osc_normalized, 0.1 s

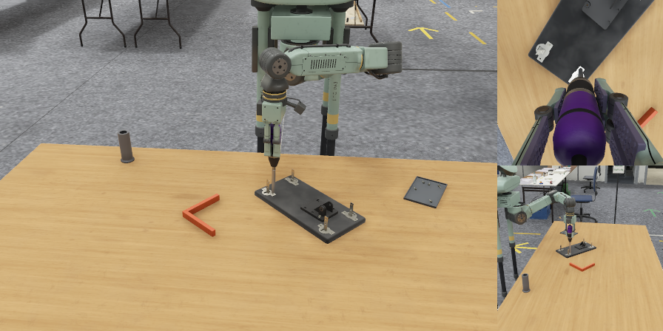R 646 -62 177, 0 1 -100, 99 -14 0, 36. Base. Camera 1823 -5 788, -86 -10 -50, -11 99 -1

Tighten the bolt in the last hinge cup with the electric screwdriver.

[-0.002, 0.006, -0.008, 0.000, 0.000, 0.000, 0.67, 0.000, 0.000, 0.000]
